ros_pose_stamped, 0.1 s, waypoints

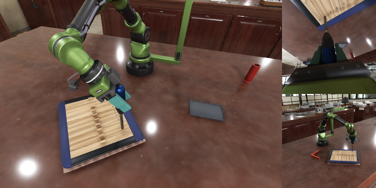R 469 92 174, -22 53 -82, -93 -37 1, 40. Camera 785 231 508, -72 -20 -66, -29 96 2
pose: {position: {x: 0.4689, y: 0.0921, z: 0.1741}, orientation: {x: -0.790, y: 0.534, z: 0.252, w: 0.166}}
gripper: {position: 0.0399}

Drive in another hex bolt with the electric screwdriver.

pose: {position: {x: 0.4695, y: 0.0916, z: 0.1698}, orientation: {x: -0.786, y: 0.540, z: 0.250, w: 0.168}}
gripper: {position: 0.0300}
